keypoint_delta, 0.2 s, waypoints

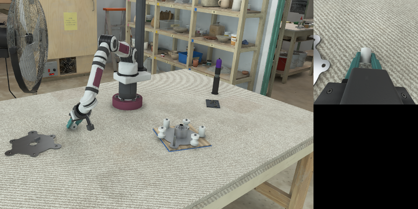R -357 642 1285, -44 72 53, 77 0 64, 29. Camera 1419, 2 37 93, 100 -6 0

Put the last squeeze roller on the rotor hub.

R501489497507500506494500494
